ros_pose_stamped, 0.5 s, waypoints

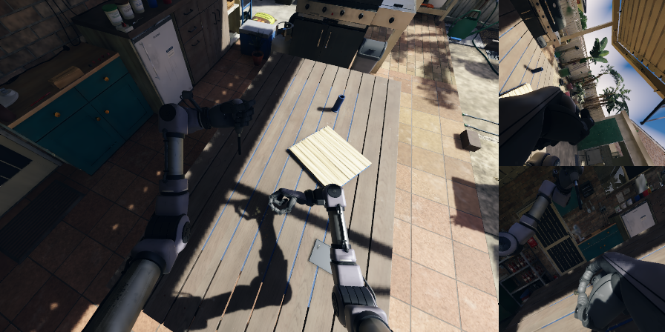R 423 -87 886, -58 73 -37, 75 65 9, 0, tips 16 41 107, 21 52 109, 5 45 63, -12 43 56, -28 40 51. L 601 -15 1216, -54 -78 31, -76 61 20, 0, tips 35 -63 103, 21 -37 69, 5 -36 68, -11 -32 63, -26 -33 57. Base. Head 0 60. Camera 226 0 1568, 50 0 -87, 0 -100 0
right_pose: {position: {x: 0.4228, y: -0.0874, z: 0.8859}, orientation: {x: -0.321, y: -0.763, z: -0.269, w: 0.492}}
right_gripper: {position: 0.0000}
right_thumb: {thumb_x: 0.0160, thumb_y: 0.0407, thumb_z: 0.1075}
right_index: {index_x: 0.0214, index_y: 0.0524, index_z: 0.1089}
right_middle: {middle_x: 0.0050, middle_y: 0.0450, middle_z: 0.0631}
right_ring: {ring_x: -0.0117, ring_y: 0.0426, ring_z: 0.0564}
right_little: {little_x: -0.0277, little_y: 0.0398, little_z: 0.0511}
left_pose: {position: {x: 0.6006, y: -0.0145, z: 1.2163}, orientation: {x: 0.325, y: -0.488, z: 0.297, w: 0.753}}
left_gripper: {position: 0.0000}
left_thumb: {thumb_x: 0.0351, thumb_y: -0.0629, thumb_z: 0.1034}
left_index: {index_x: 0.0211, index_y: -0.0370, index_z: 0.0689}
left_middle: {middle_x: 0.0050, middle_y: -0.0361, middle_z: 0.0682}
left_ring: {ring_x: -0.0107, ring_y: -0.0324, ring_z: 0.0627}
left_little: {little_x: -0.0261, little_y: -0.0328, little_z: 0.0570}
base: {forward: 0.0000, left: 0.0000, turn_left: 0.000}
head: {pan: -0.002, tilt: 1.048}

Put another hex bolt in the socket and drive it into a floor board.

right_pose: {position: {x: 0.4754, y: -0.0310, z: 0.9011}, orientation: {x: -0.424, y: -0.555, z: -0.264, w: 0.665}}
right_thumb: {thumb_x: 0.0171, thumb_y: 0.0450, thumb_z: 0.1061}
right_index: {index_x: 0.0214, index_y: 0.0471, index_z: 0.1057}
right_middle: {middle_x: 0.0050, middle_y: 0.0450, middle_z: 0.0639}
right_ring: {ring_x: -0.0116, ring_y: 0.0426, ring_z: 0.0563}
right_little: {little_x: -0.0275, little_y: 0.0400, little_z: 0.0517}
left_pose: {position: {x: 0.6008, y: -0.0146, z: 1.2168}, orientation: {x: 0.326, y: -0.490, z: 0.296, w: 0.752}}
left_thumb: {thumb_x: 0.0344, thumb_y: -0.0647, thumb_z: 0.1021}
left_index: {index_x: 0.0181, index_y: -0.0450, index_z: 0.0560}
left_middle: {middle_x: 0.0090, middle_y: -0.0431, middle_z: 0.0582}
left_ring: {ring_x: -0.0077, ring_y: -0.0445, ring_z: 0.0548}
left_little: {little_x: -0.0241, little_y: -0.0418, little_z: 0.0490}
base: {forward: 0.0001, left: 0.0000, turn_left: 0.000}
